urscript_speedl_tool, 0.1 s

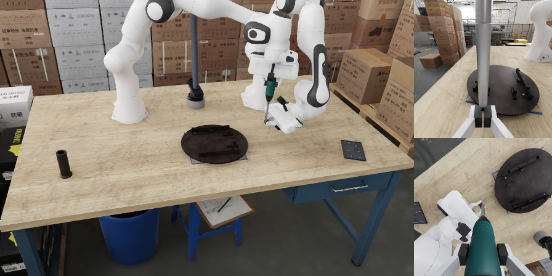R 293 632 1373, 0 100 0, -97 0 26, 36. L 303 823 1377, -93 15 -35, -35 0 94, 2. Camera 961, 2 56 83, 100 -4 0

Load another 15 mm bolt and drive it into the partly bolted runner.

speedl(in_tool([0.000, 0.000, 0.000, 0.00, 0.00, 0.00]), a=5) # right
rq_move(170) # right
speedl(in_tool([-0.005, 0.000, 0.000, 0.00, 0.00, 0.00]), a=5) # left
rq_move(202) # left
